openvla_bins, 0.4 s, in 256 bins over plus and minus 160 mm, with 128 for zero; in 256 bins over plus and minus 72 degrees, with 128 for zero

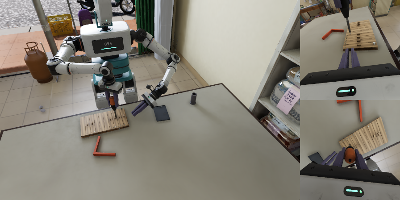R -228 26 1200, 2 75 66, -93 -22 28, 37. L -110 93 1320, -75 66 1, -45 -53 72, 10. Base. Camera 1761, -2 -75 -66

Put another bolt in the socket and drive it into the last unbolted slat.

71 156 110 128 104 107 55 195 115 139 141 163 100 20 128 128 128
